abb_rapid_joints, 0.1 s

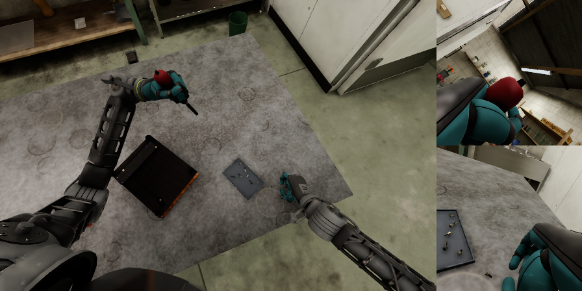R joints 45 65 -89 121 15 -34 74, 403 -158 24, -3 24 -97, 94 33 6, 5, tips 18 33 106, 18 62 108, 6 43 74, -10 41 66. L joints 5 25 9 105 132 -80 10, 413 206 368, -52 -84 16, -83 45 -32, 0, tips 35 -62 103, 20 -36 70, 6 -35 70, -9 -31 64. Torso joints 362. Base. Camera 211 22 740, 33 14 -93, 40 -92 0
T_ROB_R: MoveAbsJ [44.9,64.8,-89.4,121.2,15.2,-34.0,73.5], vmax, fine, tool0;
T_ROB_R: g_MoveTo 4.7;
T_ROB_R: Set_thumb [17.7,32.7,106.0];
T_ROB_R: Set_index [17.9,61.7,107.7];
T_ROB_R: Set_middle [6.4,43.2,74.1];
T_ROB_R: Set_ring [-10.0,40.5,65.7];
T_ROB_L: MoveAbsJ [4.6,25.0,8.8,104.8,131.8,-79.8,10.1], vmax, fine, tool0;
T_ROB_L: g_MoveTo 0.0;
T_ROB_L: Set_thumb [35.3,-62.2,103.1];
T_ROB_L: Set_index [19.9,-35.8,70.4];
T_ROB_L: Set_middle [5.5,-34.7,69.7];
T_ROB_L: Set_ring [-9.1,-31.5,63.8];
Set_torso [362.0];
Set_base [0.0,0.0,0.0];

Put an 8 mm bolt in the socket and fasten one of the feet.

T_ROB_R: MoveAbsJ [43.4,62.8,-88.5,120.6,13.5,-36.3,75.8], vmax, fine, tool0;
T_ROB_R: g_MoveTo 4.6;
T_ROB_R: Set_thumb [17.8,33.4,106.2];
T_ROB_R: Set_index [18.3,61.1,107.6];
T_ROB_R: Set_middle [6.3,43.5,73.8];
T_ROB_R: Set_ring [-9.9,40.5,65.8];
T_ROB_L: MoveAbsJ [4.8,25.2,8.8,104.8,131.7,-79.9,10.0], vmax, fine, tool0;
T_ROB_L: Set_thumb [34.7,-63.8,102.7];
T_ROB_L: Set_index [21.6,-45.8,55.6];
T_ROB_L: Set_middle [5.7,-42.8,57.8];
T_ROB_L: Set_ring [-9.7,-41.6,54.8];
Set_base [-0.1,0.0,0.0];
